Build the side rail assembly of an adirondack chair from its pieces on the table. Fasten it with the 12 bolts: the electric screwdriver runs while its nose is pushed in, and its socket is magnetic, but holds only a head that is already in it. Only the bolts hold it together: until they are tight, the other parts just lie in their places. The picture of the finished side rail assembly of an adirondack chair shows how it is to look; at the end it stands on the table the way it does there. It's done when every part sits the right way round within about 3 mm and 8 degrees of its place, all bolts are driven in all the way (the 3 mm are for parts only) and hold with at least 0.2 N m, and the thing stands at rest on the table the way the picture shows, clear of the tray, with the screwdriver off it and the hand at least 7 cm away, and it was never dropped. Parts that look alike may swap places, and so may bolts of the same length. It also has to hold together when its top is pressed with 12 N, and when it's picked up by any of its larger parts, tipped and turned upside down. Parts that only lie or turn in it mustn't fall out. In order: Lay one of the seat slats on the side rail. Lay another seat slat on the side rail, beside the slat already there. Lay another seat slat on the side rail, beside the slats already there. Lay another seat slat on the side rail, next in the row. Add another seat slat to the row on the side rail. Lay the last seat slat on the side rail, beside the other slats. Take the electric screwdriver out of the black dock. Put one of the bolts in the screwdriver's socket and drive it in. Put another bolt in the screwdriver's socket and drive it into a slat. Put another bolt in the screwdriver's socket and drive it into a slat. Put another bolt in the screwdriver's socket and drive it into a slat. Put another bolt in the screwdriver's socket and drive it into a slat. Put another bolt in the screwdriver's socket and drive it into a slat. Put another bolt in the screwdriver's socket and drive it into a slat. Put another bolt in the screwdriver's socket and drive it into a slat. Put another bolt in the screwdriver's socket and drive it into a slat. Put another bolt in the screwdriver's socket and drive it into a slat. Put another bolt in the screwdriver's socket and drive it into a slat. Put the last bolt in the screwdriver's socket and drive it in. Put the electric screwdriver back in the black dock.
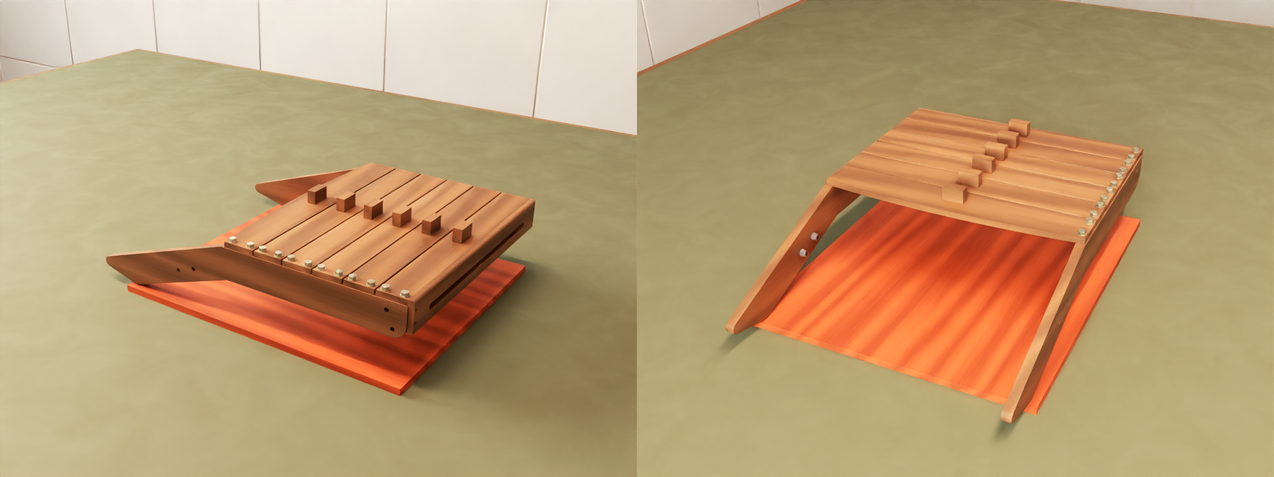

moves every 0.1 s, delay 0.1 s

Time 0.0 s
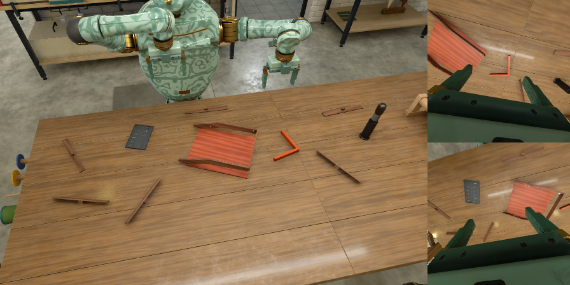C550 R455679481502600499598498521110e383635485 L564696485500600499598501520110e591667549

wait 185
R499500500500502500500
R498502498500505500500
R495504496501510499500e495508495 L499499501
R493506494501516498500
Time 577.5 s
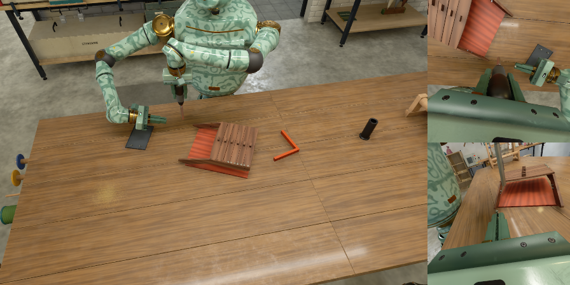C550 R446748487597522506506499400002e371707546 L461707485501600501400501495034e532666489

R524502503500500495500 L487507515
R516501502 L495508507
R507500501 L499503502500500500500
L500499501
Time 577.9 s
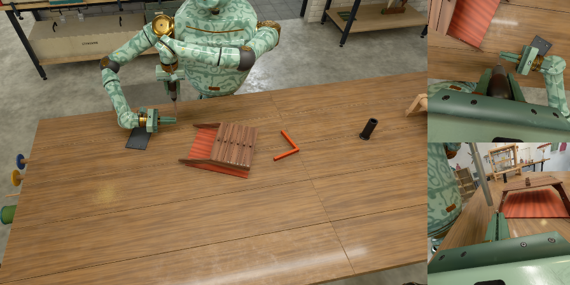C550 R456748488599510506506498400002e374713544 L454710492500600501400500493034e526667491

hold
hold
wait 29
L500499500
L500501497
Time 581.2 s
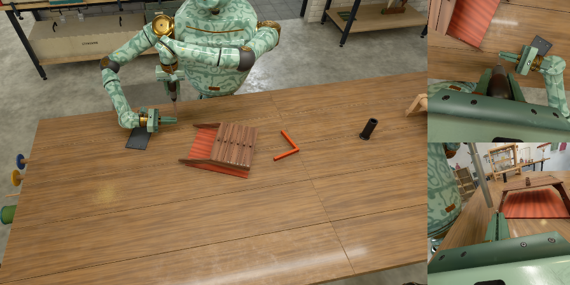C550 R456748488599511506506498400002e374712544 L454710492500600501400500493034e526667491

L500504494
L500505495
L500504497
L500504499
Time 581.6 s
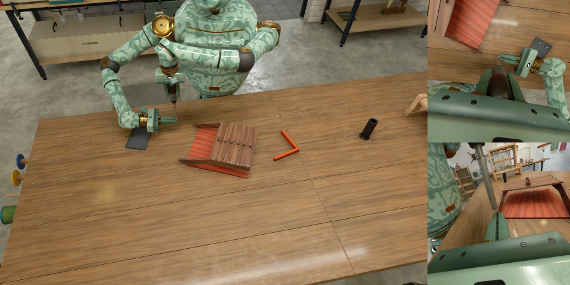C550 R456749488599511506506498400002e374713544 L454711490500600501400500493034e526668491

L500504501
L500505501
L500507501
R501498500500500499508 L500507501
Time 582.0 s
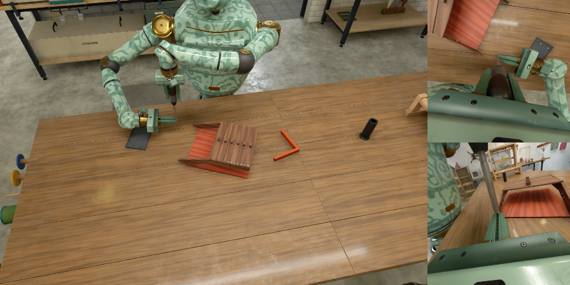C550 R456749488599511506506498400003e374712544 L454714490500600501400501493034e526670491

L500506501
hold
hold
L500499501
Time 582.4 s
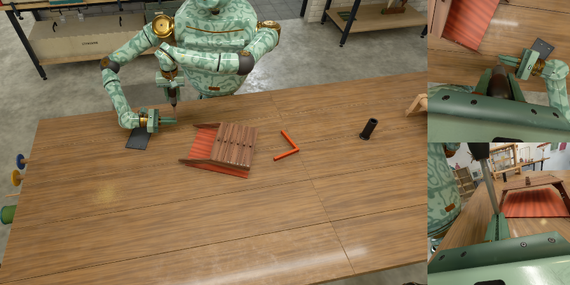C550 R456749488599511506506498400003e374713544 L454715490501600501400501492034e526671491

L500496501
L500497502
hold
hold
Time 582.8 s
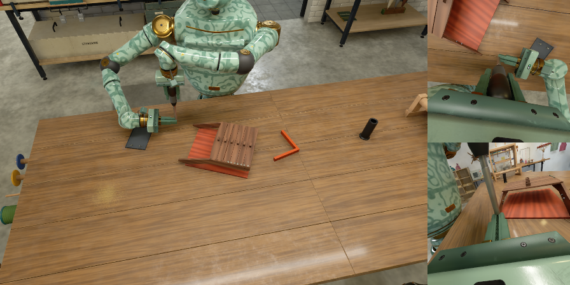C550 R456749488599510506506498400002e374713544 L454714490501600501400501493034e526670491

L500500501
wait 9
R500499501500500500514
R500499501500500500512
hold
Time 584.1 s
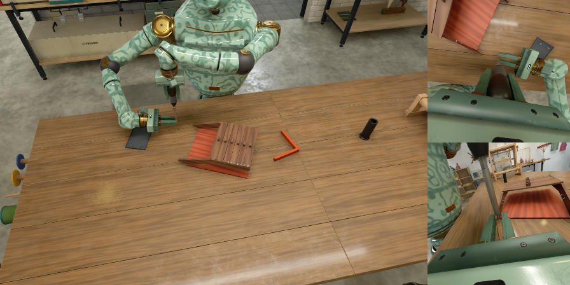C550 R456748488599510506506498400016e374713544 L454714490500600501400500493034e526670491

hold
L504494500
L510486499
R499498499500501501500 L517484492500503500500
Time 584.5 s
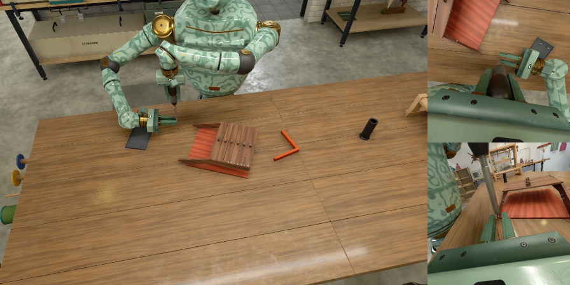C550 R456748488599510506506498400014e374713544 L455713490500600501400500493034e527670491

R496495496500501502500 L523488480500507500500
R503490489500501505500 L527492471500510500500
R519484482501503509500 L529493468500511500500
R531480479501504511500 L530494468500511500500
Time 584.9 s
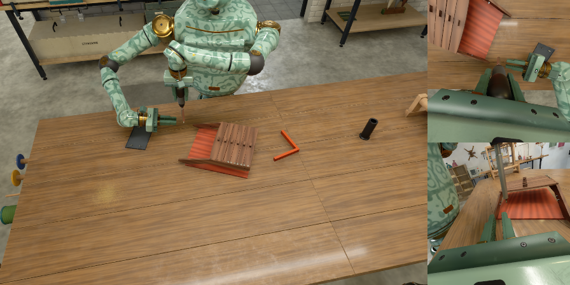C550 R457746484599516504504499400014e374711543 L465708480500600502400500504034e535668488

R535479478501504512500e506485476 L530494469500511500500
R537481477501505512503 L530496469500511500500
R539485475501506512500 L530496469499511500500
R540491474501506512497 L531497469499511500500e517510496
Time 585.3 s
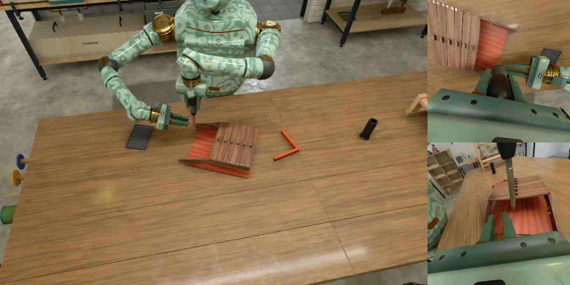C550 R473737474594533498498501400017e377705533 L479707466500600502402500521034e545671484

R540496475501506512500 L532498469500510500500
R539500475500506512497 L533499468500510499500
R539503474500507512500 L533499469499511499500e515500498
R538505474500507511497 L532499469499511500500
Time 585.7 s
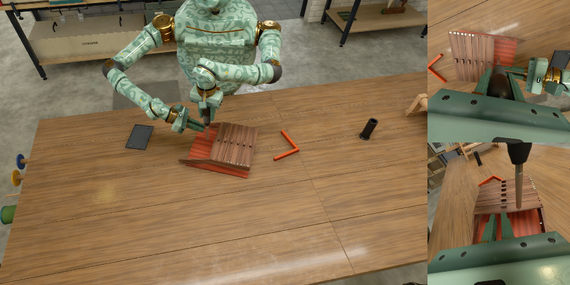C550 R490736462587549491489501401011e387698517 L494706451501600502407500537034e552675483

R537505474499507511500e539474468 L532499468500511500500e510501499
R534506476499507511497 L530500470500510500500
R530509478499506509500 L527502474499509500500e505502500
R522513485499505506500 L519506482499507500500
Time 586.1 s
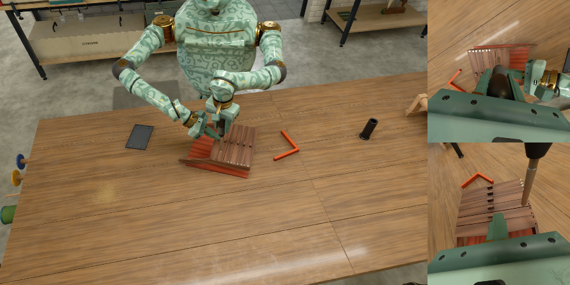C550 R506739451577562483480499402000e404689503 L508707437501600502415500552034e556675482

R511517494500503504500 L509512491
R503514498 L502512498
R500507500
hold
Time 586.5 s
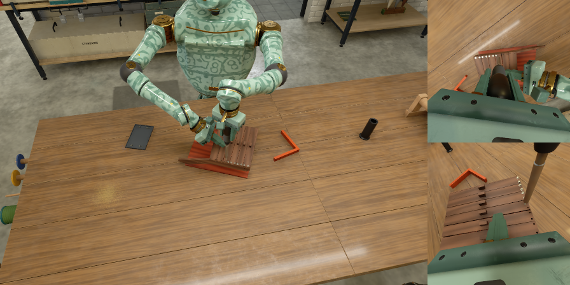C550 R510745447573565481476498403000e413688499 L512712433501600501417500556034e558679482

hold
hold
hold
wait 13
R500500501 L499499500
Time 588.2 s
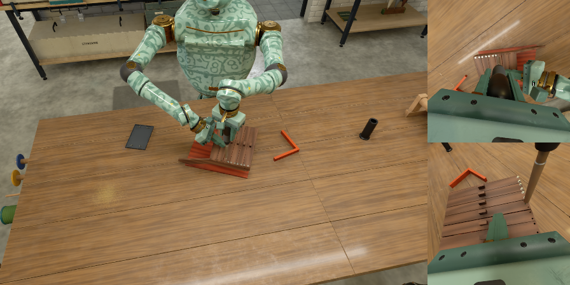C550 R510745447573566480476498403000e413688499 L512712433501600501417500556034e558679482

R500502501 L496500498
R500503501 L495502497
R500502501 L497503498
R500502501 L499502500
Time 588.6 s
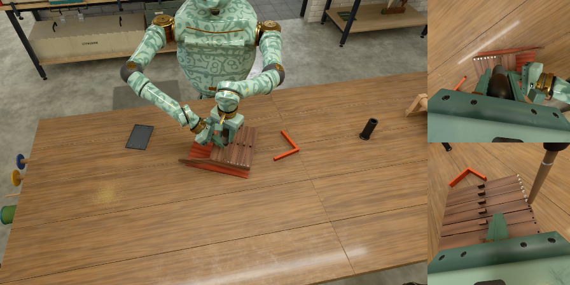C550 R510747448573566481476498403000e413689499 L510713432501600501417500556034e555679482

L500500500
R501500501 L500500500
hold
R500501500
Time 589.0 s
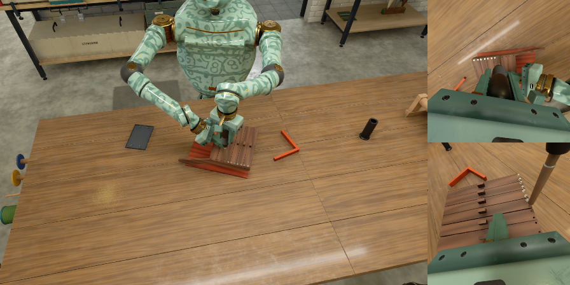C550 R510747448573565480476498403000e413689499 L510714432501600501417500556034e555680482

L501499501
hold
hold
L500498501
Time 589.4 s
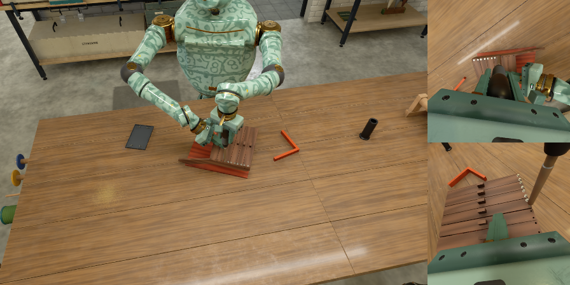C550 R510747448573565480476497403000e413690499 L510714432500600501417500556034e555680482

L499498501
hold
L499499500
L499499499
hold
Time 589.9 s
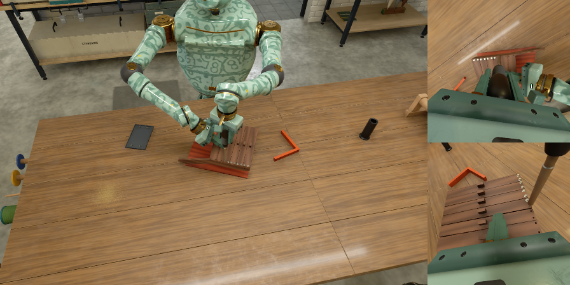C550 R510747448573565480476497403000e413690499 L510714432501600501417500556034e555680482

L500498500
L501499502
hold
hold
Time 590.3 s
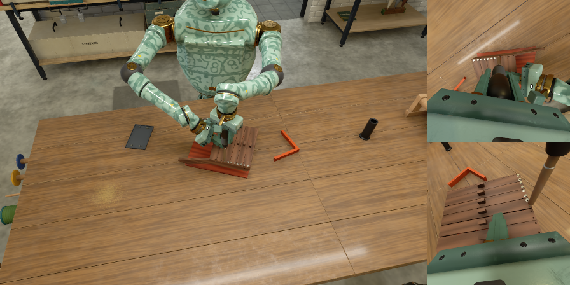C550 R510747448573565480476497403000e413690499 L510714432501600501417500556034e555680482

hold
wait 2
L500499501
L500501501
L500502500
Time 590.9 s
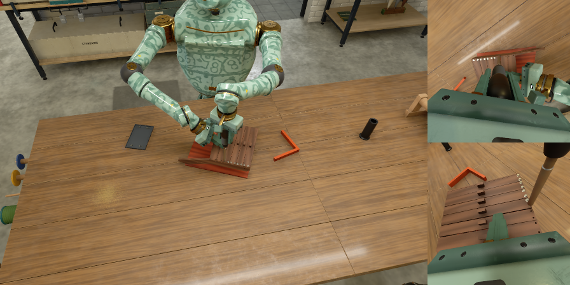C550 R510747448573565480476497403000e413690499 L510714432501600501417500556034e555680482

L500502500
hold
hold
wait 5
L500500501
